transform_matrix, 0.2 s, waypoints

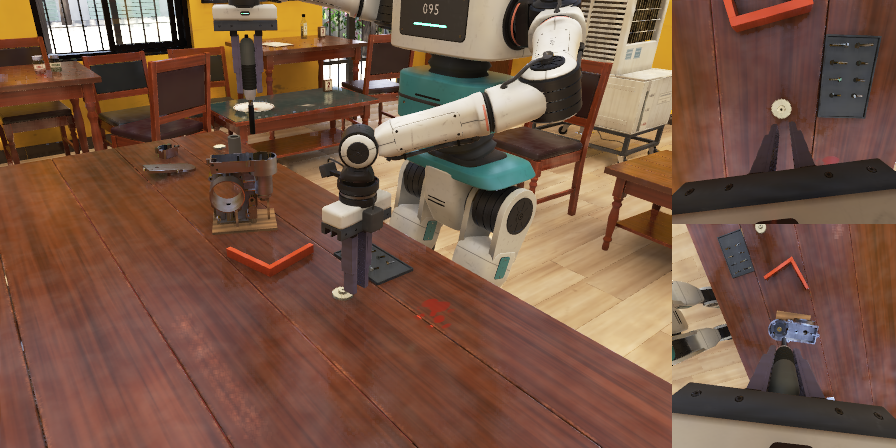R 509 -176 321, 0 0 -100, 91 -42 0, 30. L 528 244 41, 0 0 -100, -98 -18 0, 20. Base. Camera 1021 870 553, -52 -73 -44, -82 58 1
right matrix: 0.422 0.906 0.002 0.509 0.906 -0.422 0.000 -0.176 0.000 0.002 -1.000 0.321; gripper: 0.030
left matrix: 0.182 -0.983 -0.004 0.528 -0.983 -0.182 0.002 0.244 -0.003 0.004 -1.000 0.041; gripper: 0.020
base: 0.000 0.000 0.000

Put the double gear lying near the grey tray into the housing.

right matrix: 0.422 0.906 0.002 0.509 0.906 -0.422 0.000 -0.176 0.001 0.002 -1.000 0.322; gripper: 0.000
left matrix: 0.154 -0.988 -0.001 0.532 -0.988 -0.154 -0.001 0.220 0.001 0.001 -1.000 0.031
